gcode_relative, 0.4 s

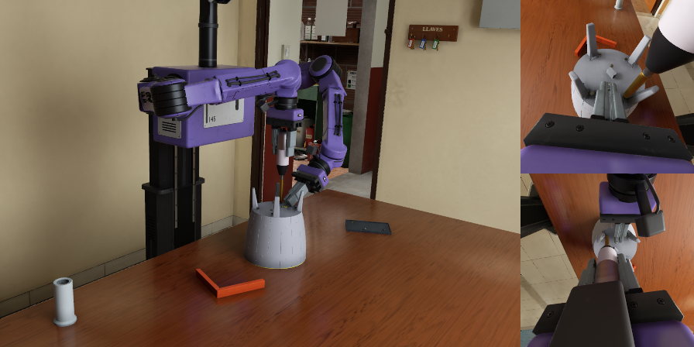R 446 -101 300, 1 -1 -100, 100 2 1, 35. L 480 -102 160, -14 -81 -57, -99 17 0, 2. Base. Camera 1288 -1297 619, -59 77 -26, 79 62 4

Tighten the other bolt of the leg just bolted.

T1 G91 G1 X-14.5 Y-7.7 Z0.9 A0.0 B0.0 C0.0 S25.6
T2 G91 G1 X0.0 Y0.0 Z0.0 A0.0 B0.0 C0.0 S6.0
